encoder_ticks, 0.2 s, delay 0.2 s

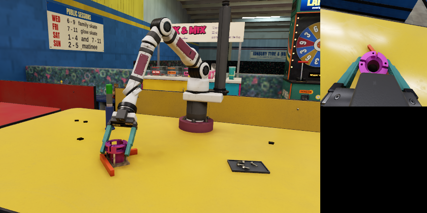R joints 29 50 106 -51 -33 38, 511 -167 45, 71 9 -70, 12 -99 0, 72. Camera 1145 195 340, -93 -31 -20, -32 95 2
2378,2616,3259,1463,1668,2483,72

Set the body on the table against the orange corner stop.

2379,2618,3257,1462,1669,2482,80
